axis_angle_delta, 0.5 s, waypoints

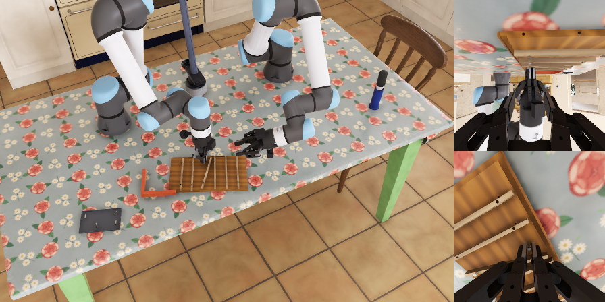R 453 -153 799, 0 0 -100, -61 79 0, 6. L 512 -17 853, -39 -84 -37, 90 -43 1, 48. Camera 1603 -565 2151, -62 28 -73, 42 91 -1

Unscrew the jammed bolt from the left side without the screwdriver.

right position: 0.0 0.0 -0.1; rotation: 0.00 0.00 1.00 57.5; gripper: 0.0
left position: 0.0 0.0 0.0; rotation: -0.49 0.44 -0.75 0.1
